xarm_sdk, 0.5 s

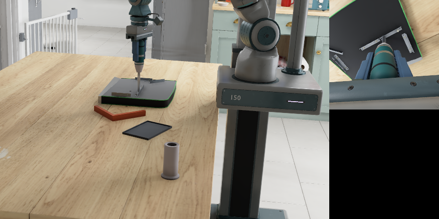R -23 -425 168, -1 2 -100, 91 -41 -1, 36. Base. Camera 1964 -151 581, -95 -8 -29, -10 99 4
arm.set_servo_cartesian([-22.6, -425.2, 168.0, -179.1, -0.6, 65.5])
arm.set_gripper_position(279)
base.move(0.0, 0.0, 0.0)

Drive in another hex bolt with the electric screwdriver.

arm.set_servo_cartesian([-24.5, -424.6, 168.6, -179.2, -0.6, 43.9])
arm.set_gripper_position(201)
base.move(0.0, -0.1, 0.0)
